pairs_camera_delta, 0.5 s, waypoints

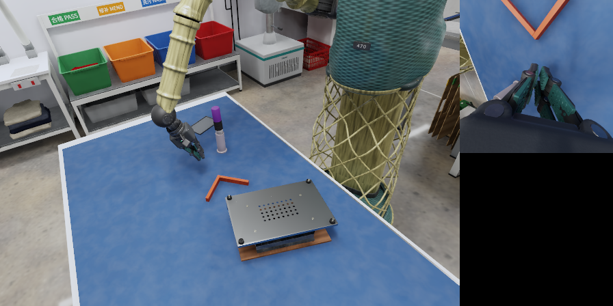R -124 0 1195, 47 58 67, -87 44 23, 6. Base. Camera 831, -9 -78 -61

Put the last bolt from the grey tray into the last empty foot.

position x=+22 y=+71 z=-170 rotation rx=-6.1 ry=+7.8 rz=-32.6 grip=-6 | base forward=+0 left=+0 turn_left=+0.0
